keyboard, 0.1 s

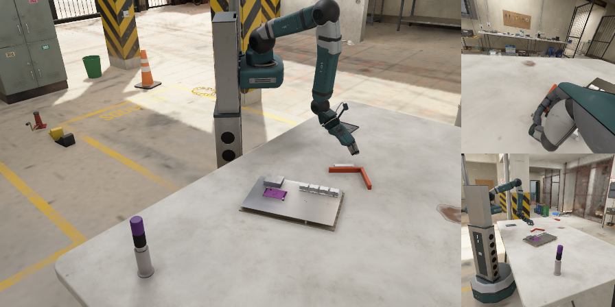R 471 766 1378, 52 85 8, 13 2 -99, 0, tips 18 38 106, 19 51 108, 6 44 68. Base. Camera 815, -2 48 88, 100 4 0

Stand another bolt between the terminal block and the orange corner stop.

> a9 f4 s15 e3 l1
